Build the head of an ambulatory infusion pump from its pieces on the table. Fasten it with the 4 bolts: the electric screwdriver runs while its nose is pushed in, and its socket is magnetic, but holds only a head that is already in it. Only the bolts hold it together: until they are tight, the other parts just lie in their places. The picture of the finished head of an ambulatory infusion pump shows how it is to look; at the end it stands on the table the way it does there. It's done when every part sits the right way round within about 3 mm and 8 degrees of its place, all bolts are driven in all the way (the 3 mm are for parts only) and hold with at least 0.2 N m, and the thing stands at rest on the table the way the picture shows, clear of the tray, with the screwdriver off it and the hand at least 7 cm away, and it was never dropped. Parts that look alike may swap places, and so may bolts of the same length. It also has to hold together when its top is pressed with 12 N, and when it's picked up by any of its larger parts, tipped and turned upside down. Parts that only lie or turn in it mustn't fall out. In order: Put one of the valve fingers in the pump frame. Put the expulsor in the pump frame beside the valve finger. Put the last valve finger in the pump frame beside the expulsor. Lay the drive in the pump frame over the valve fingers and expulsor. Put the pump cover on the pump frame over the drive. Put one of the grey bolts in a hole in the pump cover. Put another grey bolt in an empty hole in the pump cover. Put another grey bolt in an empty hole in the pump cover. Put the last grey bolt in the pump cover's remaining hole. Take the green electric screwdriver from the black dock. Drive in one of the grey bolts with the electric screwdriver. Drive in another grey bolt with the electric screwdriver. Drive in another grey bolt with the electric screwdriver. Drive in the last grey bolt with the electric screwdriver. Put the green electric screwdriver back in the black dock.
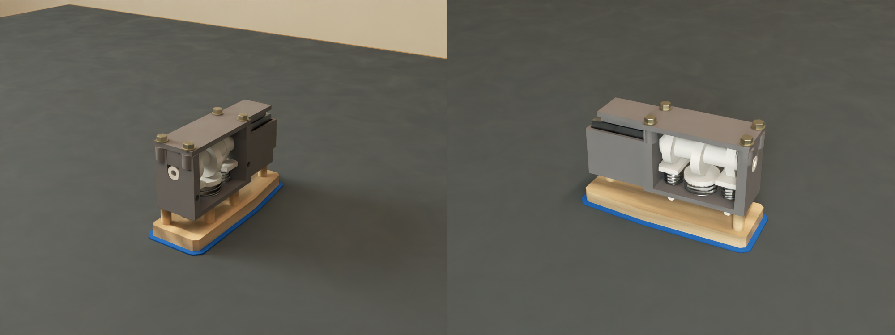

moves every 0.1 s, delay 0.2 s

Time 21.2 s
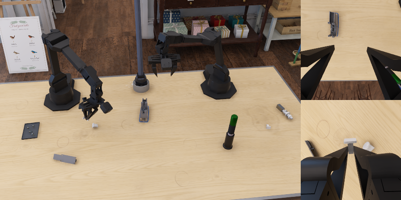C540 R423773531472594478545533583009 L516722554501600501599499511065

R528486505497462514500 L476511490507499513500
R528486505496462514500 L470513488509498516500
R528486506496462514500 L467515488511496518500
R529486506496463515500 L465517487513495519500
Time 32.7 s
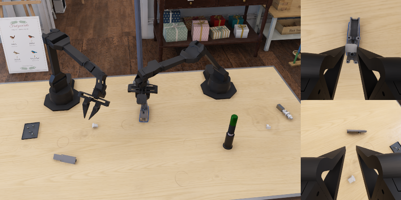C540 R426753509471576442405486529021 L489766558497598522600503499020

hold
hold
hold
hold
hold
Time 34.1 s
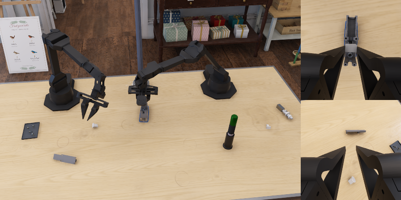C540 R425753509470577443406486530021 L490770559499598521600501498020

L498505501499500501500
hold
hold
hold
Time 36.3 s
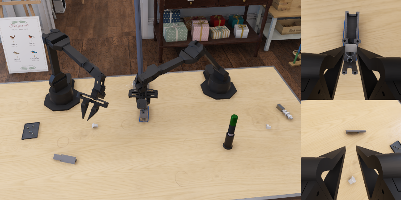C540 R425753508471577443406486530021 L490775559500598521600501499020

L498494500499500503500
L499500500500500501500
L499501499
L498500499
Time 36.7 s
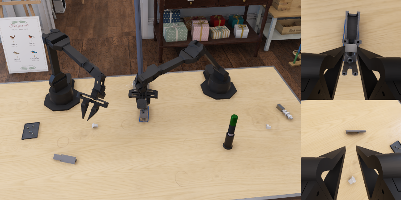C540 R425753508471577443406486530021 L490776560499598520600501499020

hold
hold
L498496499
L498496499
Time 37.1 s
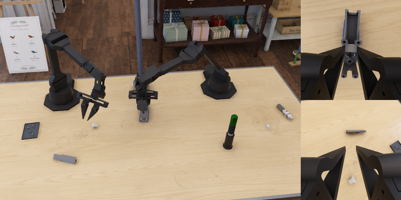C540 R425753508471577443406486530021 L490777560500598521600500499020

hold
L498497499
L498498499
L498501499
L498503499
L498505499
L498506499
L499508499
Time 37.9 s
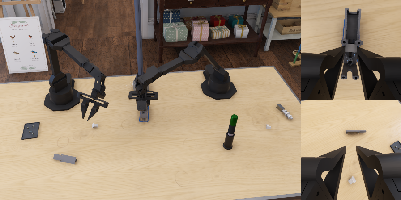C540 R425753508471577443406486530021 L490778560500598521600501499020

L499508498
L499508498
L500508498
hold
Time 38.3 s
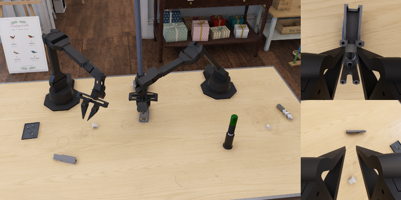C540 R425753508471577443406486530021 L490781560499598521600501498020

L500505499500499500500
hold
hold
hold
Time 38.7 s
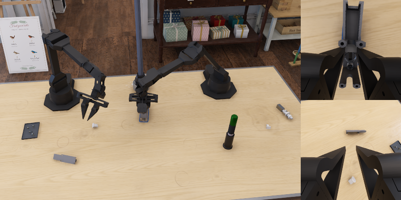C540 R425753508471577443406486530021 L490782560499598521600501498020

L499502498
hold
L498501498499500500500
hold
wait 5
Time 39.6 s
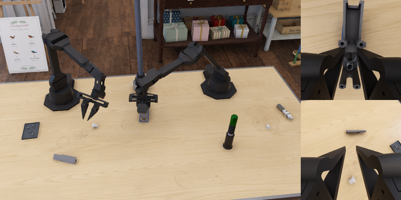C540 R425753508471577443406486530021 L490783560499598521600501499020

L498499498
L497493498499500502500
L496488498498500503515
L496487498498500503506
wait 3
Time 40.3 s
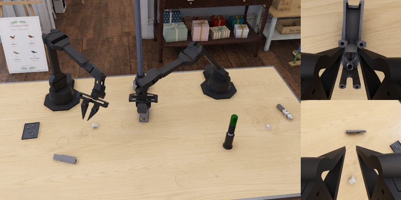C540 R425753508471577443406487530021 L490782560499598521600501499026

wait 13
R502496499499501498500 L496486498
R503501504500503497500 L496484497
R504506510501507495527 L496478495
R507512517502512492500 L496469495498499504500
R509519524503518490500 L497460494497499505500
R511525531504524487500 L498452493
R512530536505529486500 L500443492497498505500
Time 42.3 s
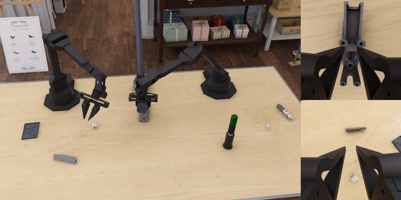C540 R427755511471579447408492539021 L490781559499598521600501498026

R513532540506533486500 L505437490497497505500
R514532542506535488500 L513437487496496504500
R516530541505535489500 L523440482496494503500
R517527538504534491500 L531448477496492503500
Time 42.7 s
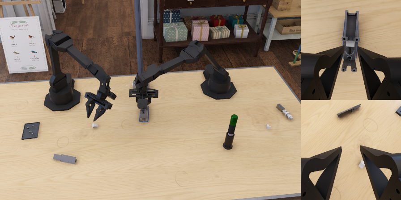C540 R431765523468587461426503568046 L491770558499598521600501500026

R516523533503530493500 L538459473496490503500
R514518527503525495500 L541472472496490503500
R511512520502519496500 L539483474496490502500
R508507513501513497500 L532490478496492503500
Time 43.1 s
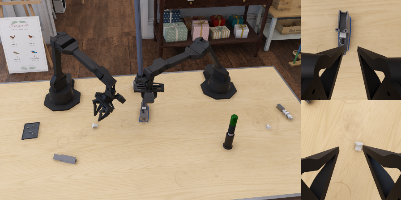C540 R434775535465591478458505590048 L501760552497598519600501508026

R506502507 L523493484496494503500
L514493490
L507490494
hold
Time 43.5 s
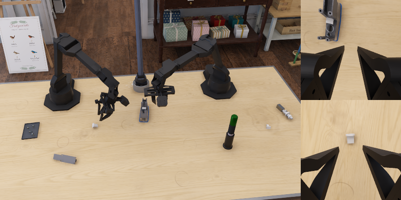C540 R436779539464592485471504596048 L511761545496598517598501517026

hold
hold
hold
hold
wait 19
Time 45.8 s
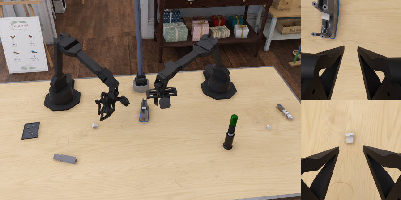C540 R436779540464592485471504596048 L513762545496598517598501518026

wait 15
R501500498500500499484
R497506496500499500500
R492513494
R487521492
R486523492499501500500
R487522493
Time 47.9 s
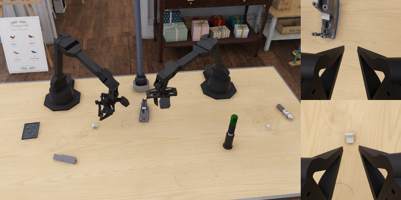C540 R435781539464592486471503595032 L513762545496598517598501518026

R490518494
R492513496
R495509497
R496506497
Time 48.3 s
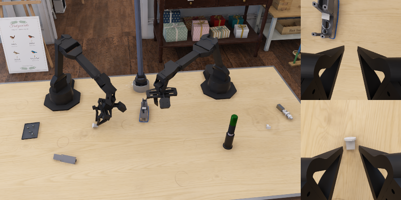C540 R431788537463592486471504596032 L513762545496598517598501518026

hold
hold
R499500498
hold
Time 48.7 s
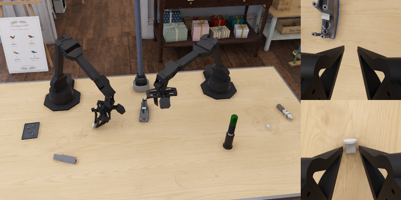C540 R430791537463592485471504596032 L513762545496598517598501518026

hold
R499499499500500499468
hold
hold
hold
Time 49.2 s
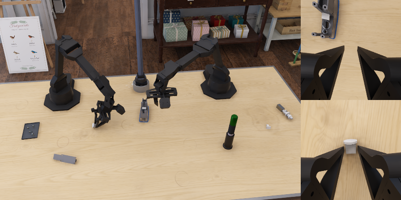C540 R430791537463592486471504596023 L513762545496598517598501518026

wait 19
L500484498497499503500
R503493498499500499500 L498480497497498505500
R505487497498500497500 L496475495498495508511
R507480496498499497500 L493468492499492512500
R508473496497497497500 L492461490500487516500
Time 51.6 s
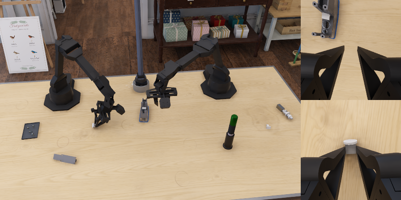C540 R429791537463592486471503596018 L512762545495598518598502519027

R511466495497494499500 L491455487502483520500
R513463496496490501500 L490450486504478524500
R517463495496484505500 L490446485506476526500
R520465495495478509500 L489444485508474528500
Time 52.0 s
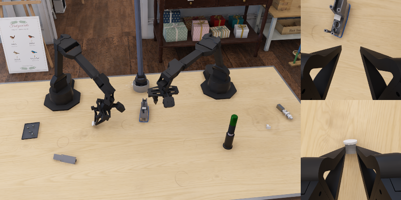C540 R430785536462591483466503594018 L510755542477595520592515536037

R525466494494472513500 L489442485509473528500
R529466493493469516500 L488441485509473528500
R531467493492467518500 L489440485510473528500
R532466492491467520500 L489439485510473528500
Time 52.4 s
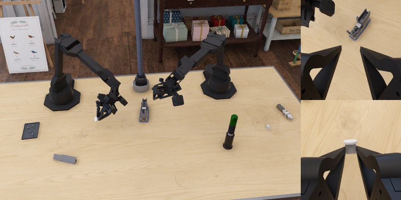C540 R436776535457585468441500581018 L507742536447583519571531563037

R533465491491468520500 L491440485510474528500
R534465491490469522500 L492441485510475527500
R534464491489471522500 L494445487510477524500
R534463492488472523500 L496450489509480521500
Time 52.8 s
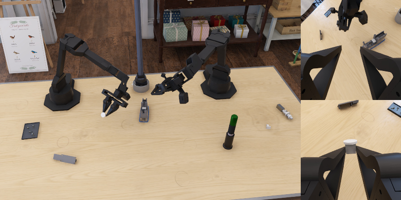C540 R446767533455570445417488554018 L503729531422562509539536585037

R535461493488473524500 L498457492506485517500
R536461493487474525500 L499464495503489513500
R536460493486475526500 L501471498501493509500
R537459494484476526500
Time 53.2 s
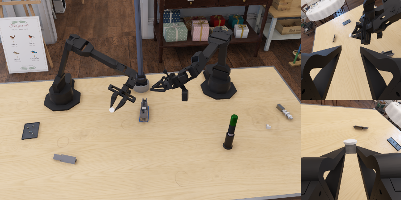C540 R456757531458550424410467528018 L501720527412548500516531594037

R538458494483478527500
R539457495482480527500
R540456495480482527500
R540455496479483527500
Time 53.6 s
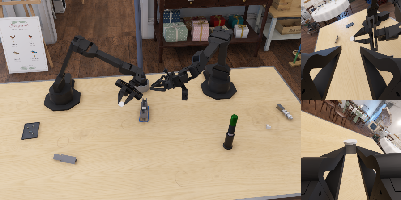C540 R467746529468524409420442513018 L501719526411545498513530594037

R540454495477486527500
R539454495476488526500
R536457496477491523500
R532461498479493520500
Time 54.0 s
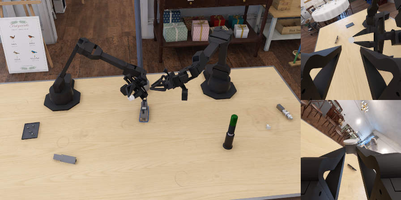C540 R479734528481494402441421516018 L501719526411545498513530594037

R525467498483495514500
R518474498487497509500
R511480499491498504500
hold
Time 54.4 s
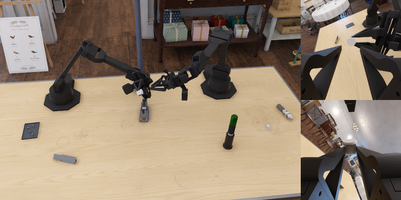C540 R488726527491473404457414528018 L501719526411545498513530594037

hold
hold
R500491499499500499500
hold
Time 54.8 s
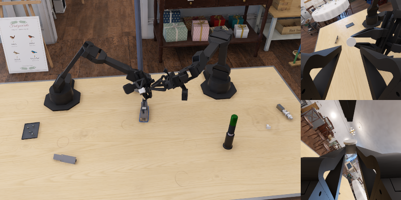C540 R490725528493469405459414531018 L501719527411545498513530594037

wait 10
L502482502
L499486501
L494491500498499502500
L488495500
L482498502
L480499502498499501500
R500491499 L481497502
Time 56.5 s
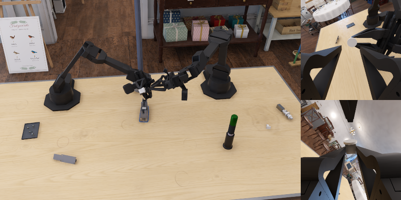C540 R490725528493469405459414531018 L500719526411545497512530595037

L484496501
L487495500
L490494499
hold
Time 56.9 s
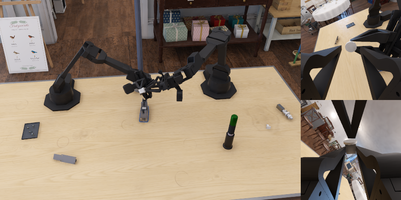C540 R490725527493469405459414531018 L494721527411545496512530595037

L495491499
hold
hold
hold
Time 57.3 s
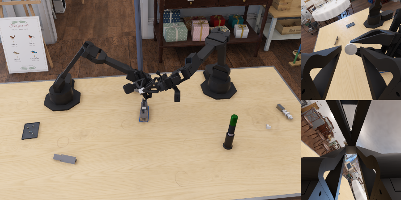C540 R490725527493469405459414531018 L493722527411546496512530595037

hold
hold
hold
L498490499498500502463
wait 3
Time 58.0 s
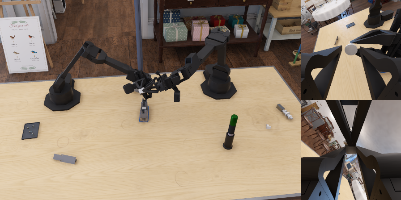C540 R490725527493469405459414531018 L492722527411546496512530595027

hold
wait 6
R500491500499500498515
R500491500499500498511
hold
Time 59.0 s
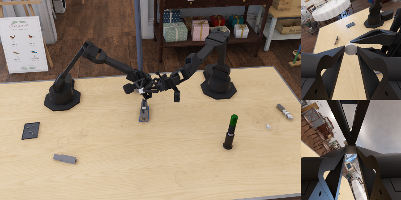C540 R490725527493469405459414531018 L492722527411546496512530595024

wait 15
R500493502
R500496505499499499500
R500498510
R500501516500500500500
R497499520501501498500
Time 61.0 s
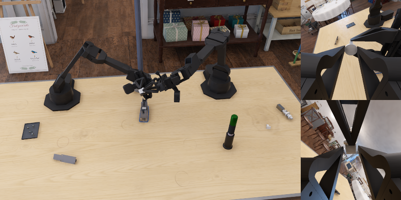C540 R490725528493469405459414531029 L492722527411545496512531595024

R491495520502502496500
R482493514504504495500
R471493503506507494500
R460491492508511493500 L498491501498501501500
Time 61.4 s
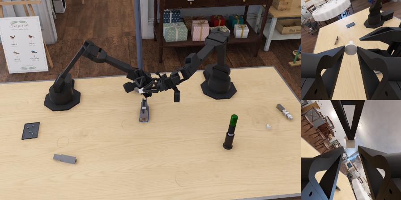C540 R488728533492471405459414529029 L492722527411545496512531595024

R451490481511514492500 L498493503497502500500
R445492474513515491500 L497497505495505498500
R441493469514516490500 L497501509493508495500
R440495468514516489500 L496505512491511492500
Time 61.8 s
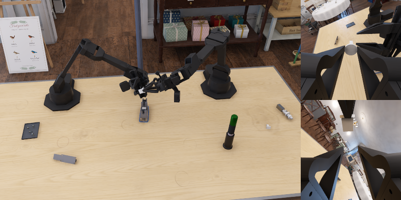C540 R476730530479483404459412524029 L492723527412547497513531594024

R440496469514516488500 L496509514489514490500
R441497470514516487500 L496512516488516488500
R441496471513516487500 L496514516488517487500
R441497471512516487500 L497514517487518486500
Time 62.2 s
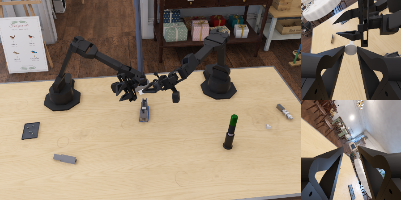C540 R458732519461501408454413518029 L492728531418557504530537588024

R442497472512515486500 L497515516487518486500
R442497472511515485500 L497515516487518486500
R442497472511515484500 L497515516487517486500
R443498473510515484500 L497516516487517486500
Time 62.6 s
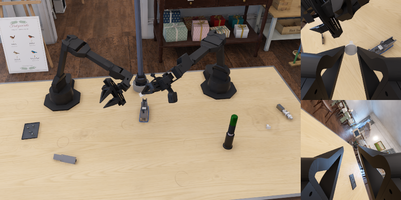C540 R441735510447520418447416514029 L491736536430571511552540575024

R445498473509515484500 L497515516487518486500
R450496476507514485500 L497516515487518486500
R457493479505512485500 L498515515487518486500
R467491483503509487500 L498515514487517486500
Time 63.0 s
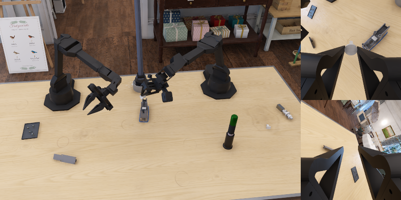C540 R423737500438537431438423514029 L491744541446583513572538558024

R476489487501506489500 L497515514487517486500
R486488491500504492500 L497516514487517486500
R493487495 L497516514487517486500
L497516514487517486500
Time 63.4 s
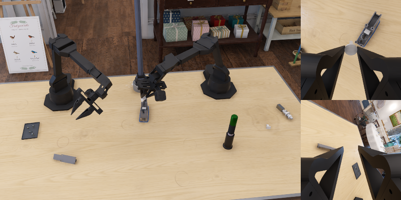C540 R414738496435547440433428516029 L491751546463592511587530539024

L497515514486517486500
L497516514487517486500
L498518514487516486500
L498519513488515487500
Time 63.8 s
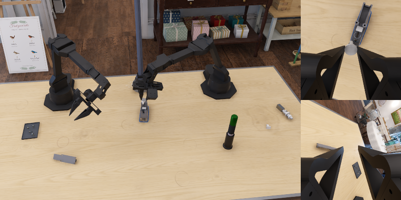C540 R413738495435548441432428517029 L490759551482598504597517518024

L498519510489512489500
L499520508492510492500
L499520504494507495500
L499519501
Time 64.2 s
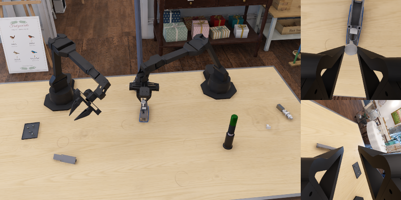C540 R413738495435548441432428517029 L490765554494600495600506504024

L499517499497501499500
L499513499
L499508499
L499504499
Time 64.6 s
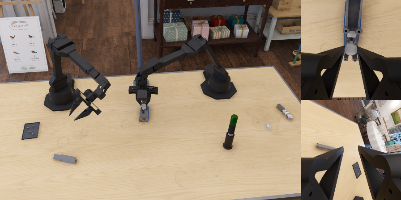C540 R413738495435548441432428517029 L490773555498600492600502500024

hold
hold
hold
hold
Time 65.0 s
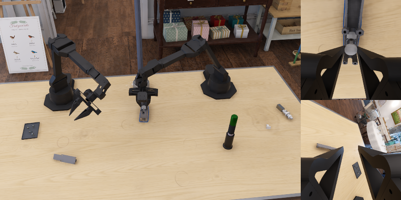C540 R413738495435548441432428517029 L490775555498600492600502500024

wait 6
L499498499
L498500500
L498502500500500501500
L498504500
L499505500
L499505499
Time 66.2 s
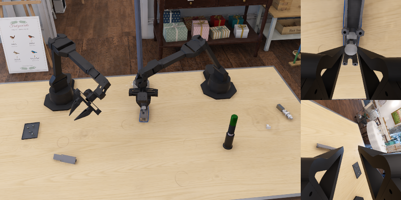C540 R413738495435548441432428517029 L490776555498600492600502500024

L499505499
L499504499
L499503499
L499501499
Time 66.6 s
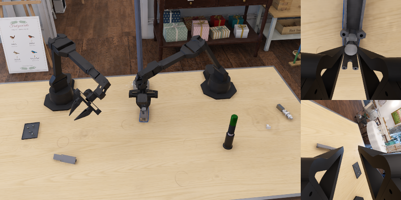C540 R413738495435548440432428517029 L490779555498600492600502500024

hold
hold
hold
hold
